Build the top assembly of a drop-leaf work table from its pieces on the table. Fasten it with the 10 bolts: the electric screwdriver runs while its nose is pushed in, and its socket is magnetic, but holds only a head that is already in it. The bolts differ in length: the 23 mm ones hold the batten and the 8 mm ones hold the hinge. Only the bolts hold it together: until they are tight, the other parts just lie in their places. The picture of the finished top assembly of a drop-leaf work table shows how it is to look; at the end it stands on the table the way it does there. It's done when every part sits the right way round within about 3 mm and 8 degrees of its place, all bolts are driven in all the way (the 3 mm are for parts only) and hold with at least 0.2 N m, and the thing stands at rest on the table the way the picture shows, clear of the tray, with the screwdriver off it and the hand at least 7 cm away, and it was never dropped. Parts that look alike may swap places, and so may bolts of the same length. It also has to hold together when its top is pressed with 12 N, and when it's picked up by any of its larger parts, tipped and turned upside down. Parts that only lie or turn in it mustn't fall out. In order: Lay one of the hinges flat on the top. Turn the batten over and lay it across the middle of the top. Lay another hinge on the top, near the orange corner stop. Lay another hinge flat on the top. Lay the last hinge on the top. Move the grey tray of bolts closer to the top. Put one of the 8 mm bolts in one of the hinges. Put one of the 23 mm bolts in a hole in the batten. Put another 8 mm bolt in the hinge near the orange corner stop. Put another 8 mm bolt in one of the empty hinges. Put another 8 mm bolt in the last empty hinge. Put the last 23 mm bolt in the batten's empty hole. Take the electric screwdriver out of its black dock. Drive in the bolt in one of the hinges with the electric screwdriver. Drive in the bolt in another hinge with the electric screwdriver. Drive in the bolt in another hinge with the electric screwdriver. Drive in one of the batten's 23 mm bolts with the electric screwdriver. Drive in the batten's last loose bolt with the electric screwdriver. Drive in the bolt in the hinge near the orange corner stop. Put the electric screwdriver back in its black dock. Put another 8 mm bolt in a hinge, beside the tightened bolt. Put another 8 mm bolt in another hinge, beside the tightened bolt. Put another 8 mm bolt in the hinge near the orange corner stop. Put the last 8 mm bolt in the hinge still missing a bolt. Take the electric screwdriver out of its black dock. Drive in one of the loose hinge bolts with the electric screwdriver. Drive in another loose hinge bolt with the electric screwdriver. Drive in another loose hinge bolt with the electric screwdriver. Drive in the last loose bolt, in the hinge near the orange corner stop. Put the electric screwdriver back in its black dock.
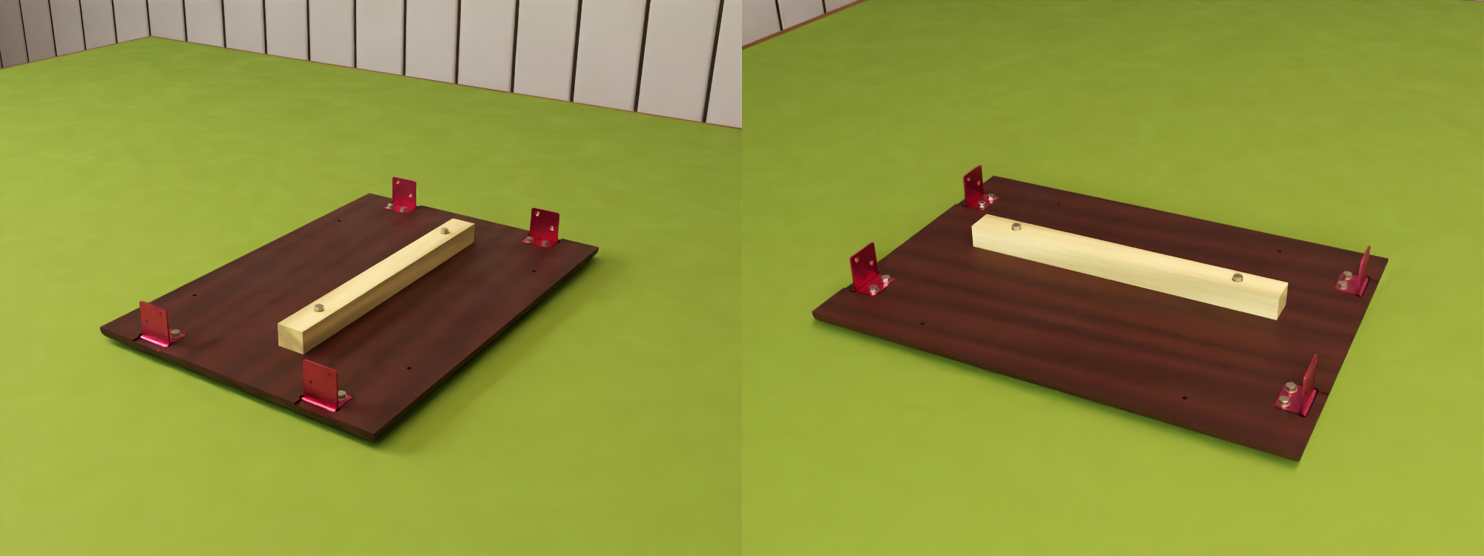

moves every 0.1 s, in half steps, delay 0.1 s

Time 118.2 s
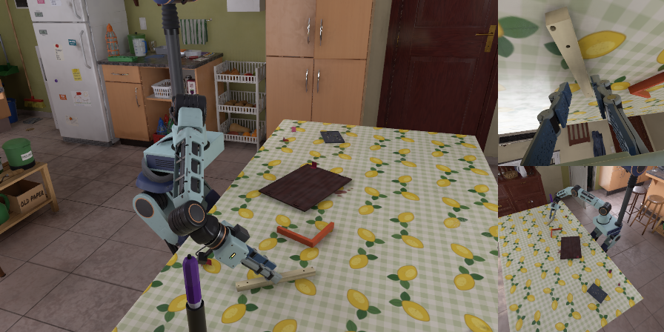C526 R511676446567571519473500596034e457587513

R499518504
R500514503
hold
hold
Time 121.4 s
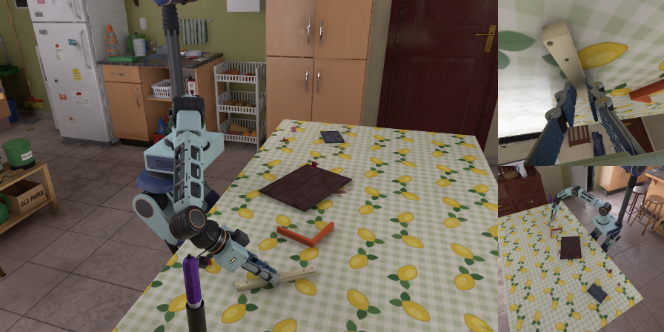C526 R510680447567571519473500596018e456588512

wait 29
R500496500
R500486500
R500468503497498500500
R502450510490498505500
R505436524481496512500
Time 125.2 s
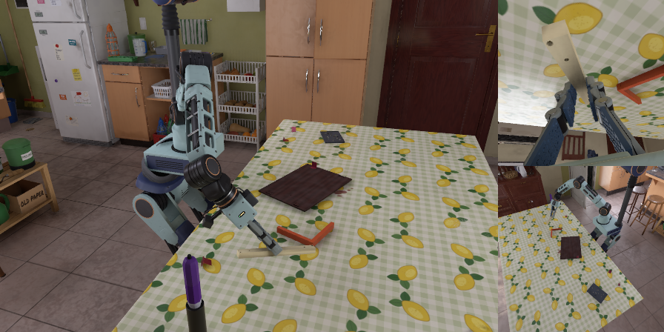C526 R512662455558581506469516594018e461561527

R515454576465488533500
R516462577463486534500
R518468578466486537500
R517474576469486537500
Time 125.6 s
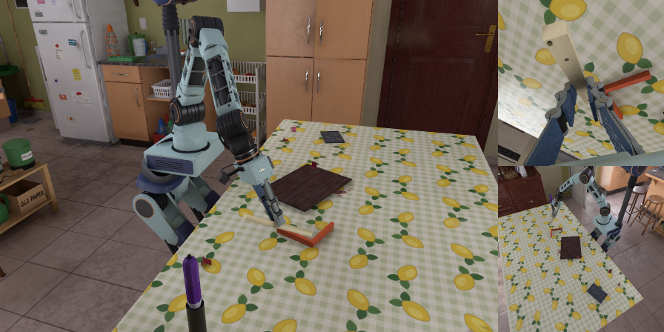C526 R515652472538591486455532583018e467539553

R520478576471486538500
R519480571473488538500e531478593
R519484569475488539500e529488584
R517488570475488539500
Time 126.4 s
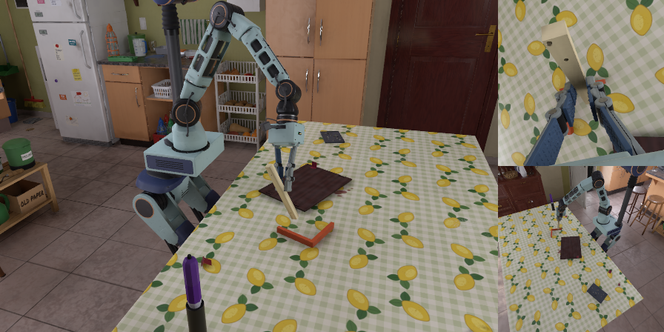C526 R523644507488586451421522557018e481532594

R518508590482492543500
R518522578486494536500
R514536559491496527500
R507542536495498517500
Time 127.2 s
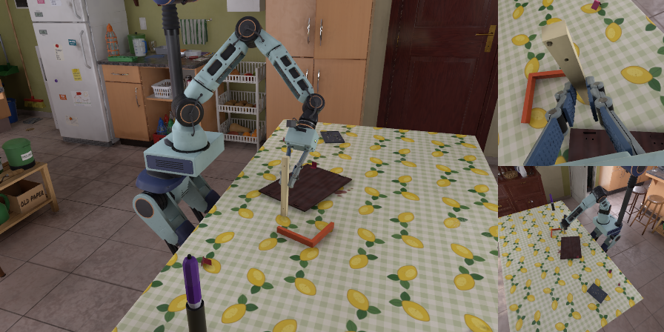C526 R528653529464570439413499550018e500547614

hold
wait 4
R500502500
R500506500
R500508500
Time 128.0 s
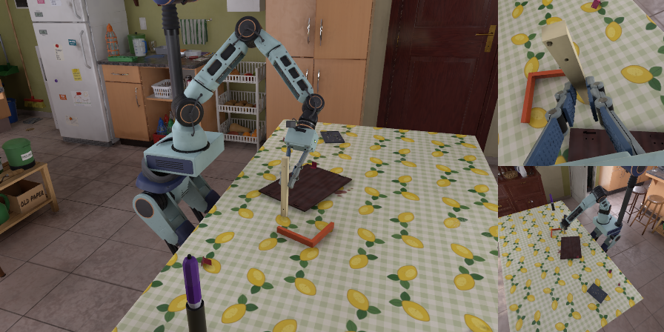C526 R528653529464571439413499550018e500547614

R500508500
R500508500
R500508500
R500500500
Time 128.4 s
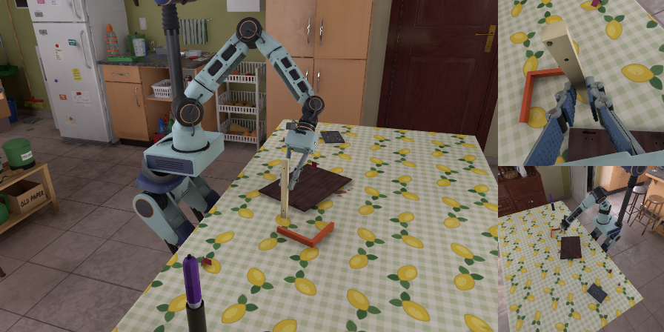C526 R528655529464570439413499550018e501548614

hold
hold
hold
hold
hold
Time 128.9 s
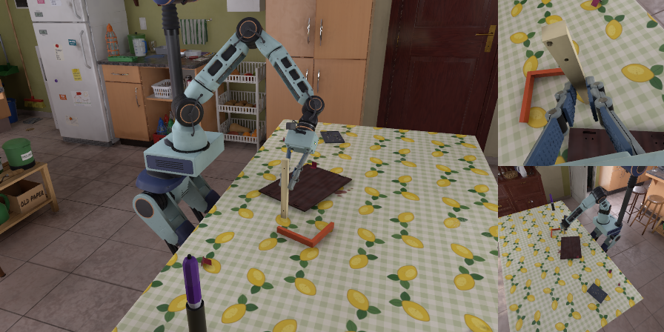C526 R528655529464571439413499550018e501548614

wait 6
R500500500500500500536
hold
hold
hold
hold
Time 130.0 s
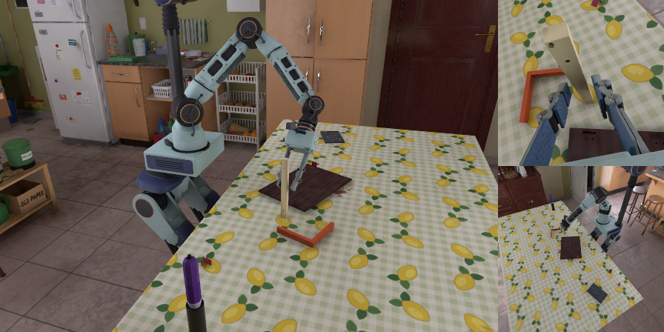C526 R528655529464571439413499550044e501548614

hold
hold
R499500499506492497500
R496498502514480494500
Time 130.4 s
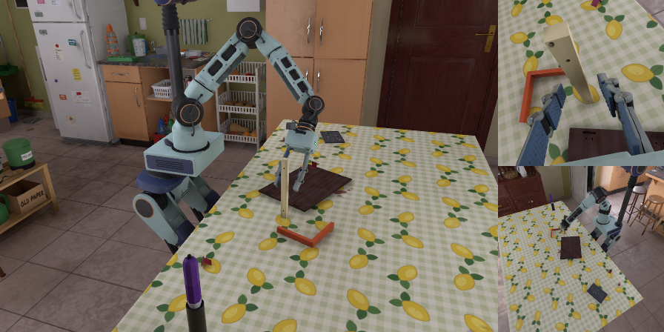C526 R528655529464571439413499550055e501548614

R493496502519468491500
R493494502525462490500
R492494500528458493500
R492494500531454496500
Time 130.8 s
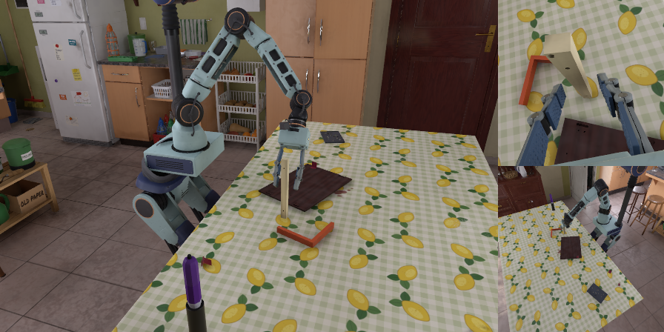C526 R527654529479579442406499534054e489538608

R492496500532450497500
R490494499535446500500
R491494498533444503500
R491492495530442506500
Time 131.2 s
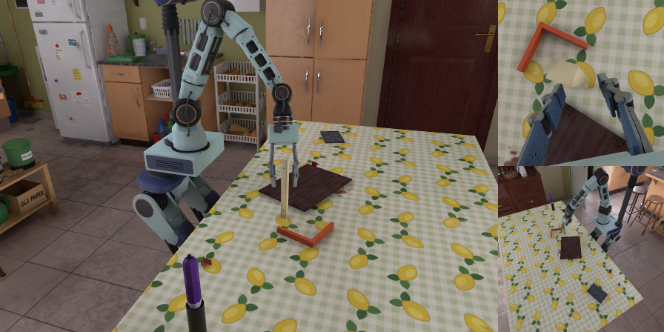C526 R525653529502592461400499492054e472528594

R491494495527438509500
R493496493525434512500
R493498493519432512500
R494500492513432512500
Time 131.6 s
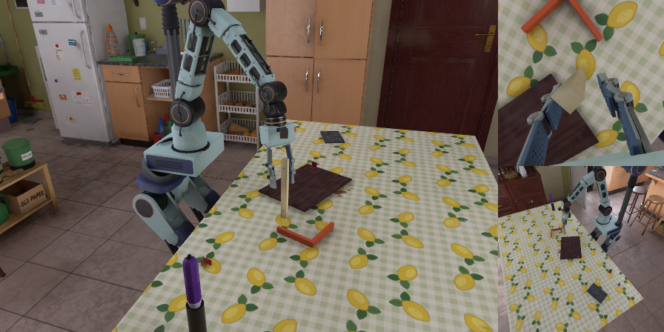C526 R523652528509598484414499448054e466527584

R494500492507430510500
R494500492504428504500
R494500492500430497500
R495502490497430492500
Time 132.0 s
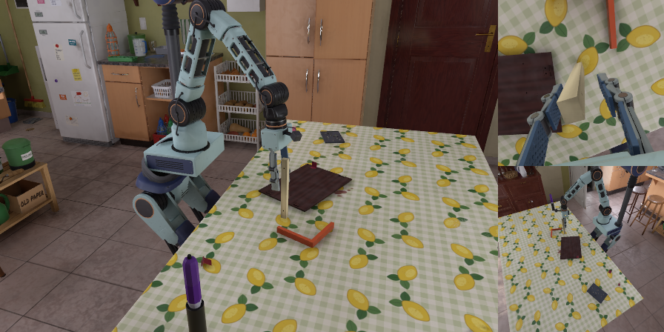C526 R522652526508600495452499412055e466528578

R497502492498432487500
R495502490498432482500
R497504489500434476500
R498506490506436473500
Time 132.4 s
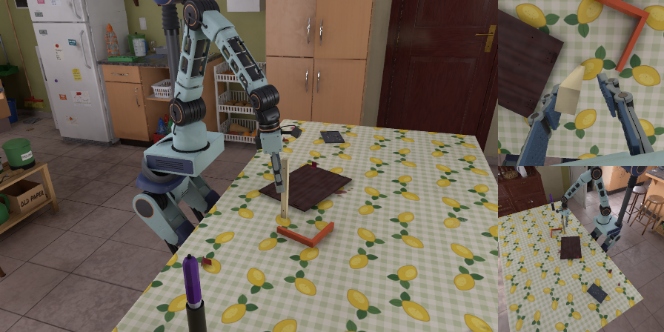C526 R522652524519598500502499400055e461528575

R501506490510438471500
R502506489513440468500
R504506490517444470500
R502506491520448472500
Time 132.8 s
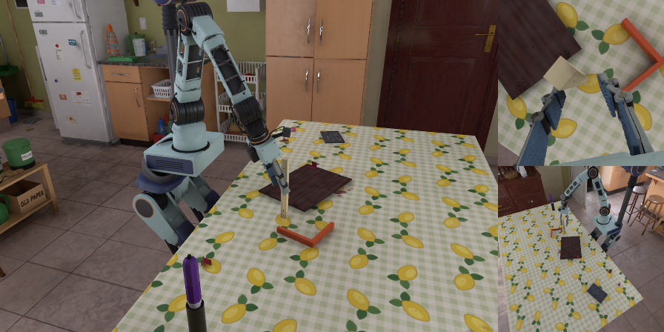C526 R522653522536591519547500412055e458531563

R504506493520450475500
R505506494520454478500
R506506497521460484500
R506506497521468486500
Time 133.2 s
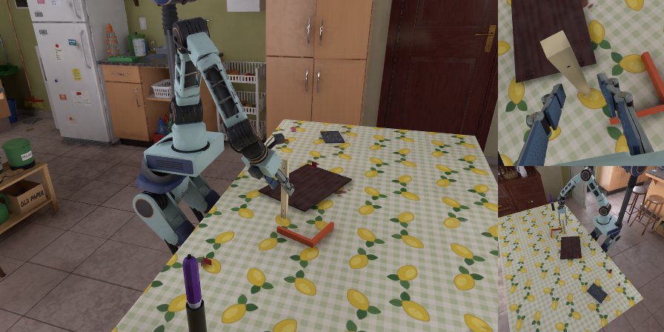C526 R523654521540579547576499435054e457542544

R503506497514478491500
R501504499507490495500
hold
hold
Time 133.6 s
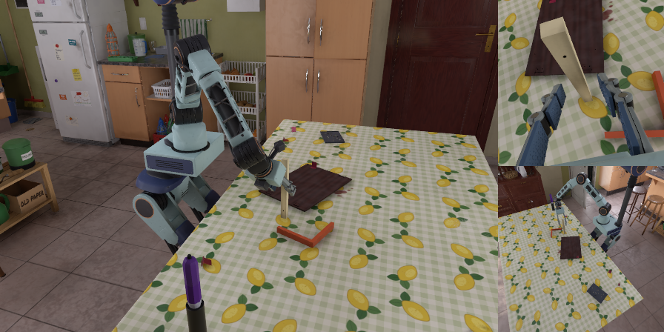C526 R523655520536570561586500450054e459551534

hold
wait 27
R500500500500500500460
R500500500500500500460
R500500500500500500460
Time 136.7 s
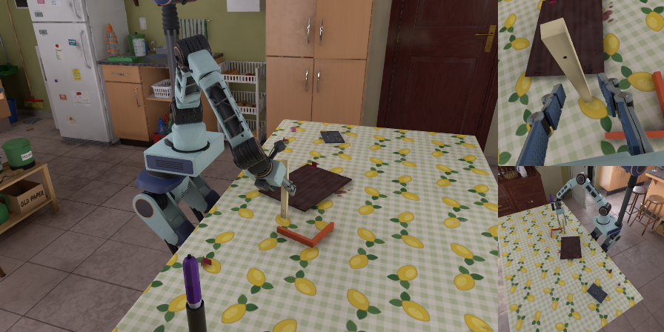C526 R523655520536570561586500449054e459551534

R500500500500500500460
R500500500500500500473
hold
hold
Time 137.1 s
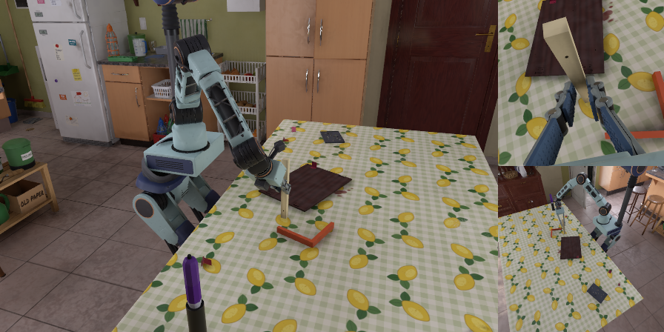C526 R523655520536570561586500449019e459551534

hold
hold
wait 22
R500492500
R500482500
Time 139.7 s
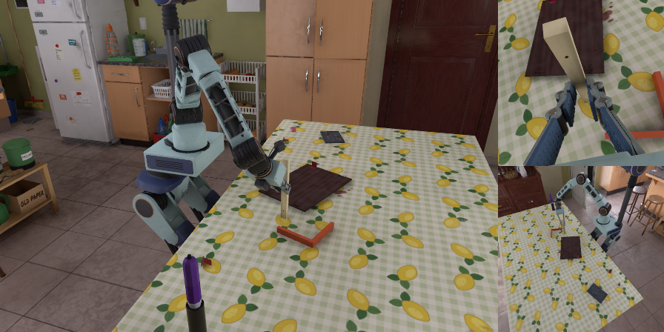C526 R523655520536570561586500449018e459551534

R508474512496500504500
R518470530488500510500
R529476554478500521500
R537488566467502530500
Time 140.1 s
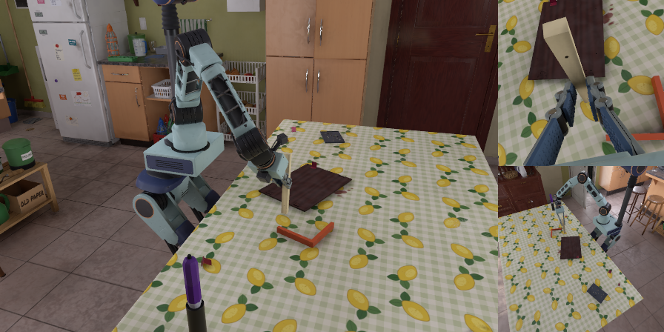C526 R525651522535573559586501449018e460546540

R541498570463502534500
R541502570460502534500
R538506565460504534500
R535508562460506531500
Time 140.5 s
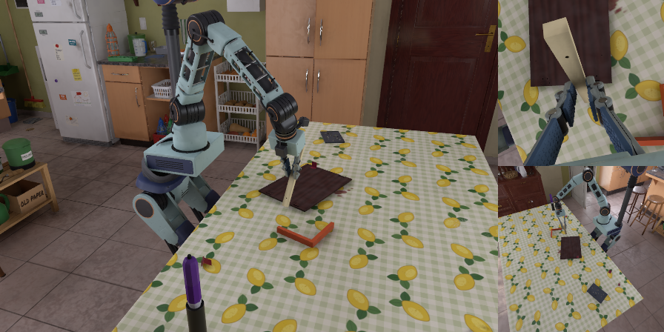C526 R533649536516591539585508447018e468536560

R535510559459506530500
R534512558459504530500
R534518561458504532500
R535520562456506530500
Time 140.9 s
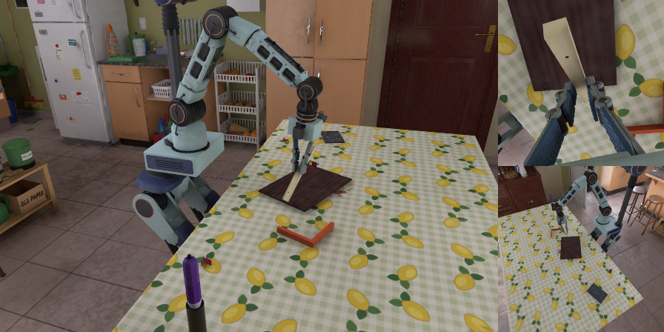C526 R541652551490599506580511441018e479535575

R537524563455506529500
R537530563453504528500
R535538565453504528500
R534546566456504525500
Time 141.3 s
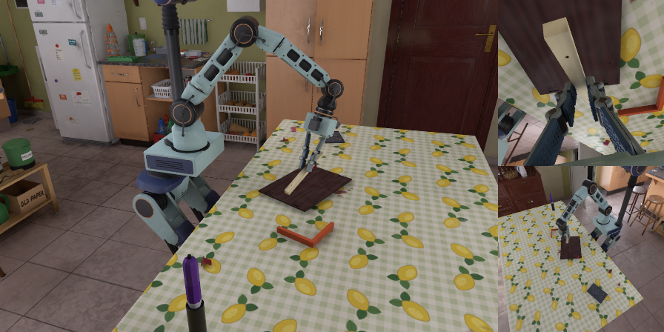C526 R548656563470593478576509435018e499545589

R528554553463502520500
R519558536471500514500
R511548518482500508500
R503534508
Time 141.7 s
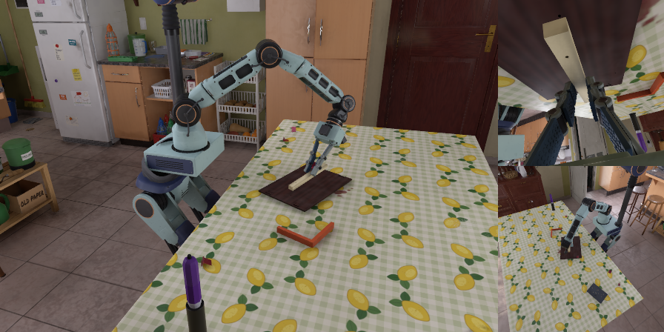C526 R555668576453573451573501432018e517566604

R499518501
hold
R500500500
hold
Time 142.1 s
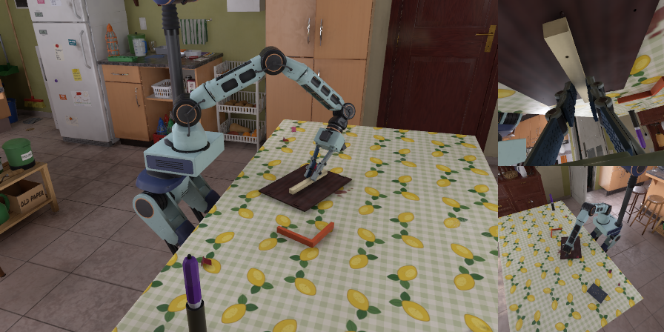C526 R556673577452571449573500432018e519571606

hold
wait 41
R501506499
R501512499497498500500
R501510499
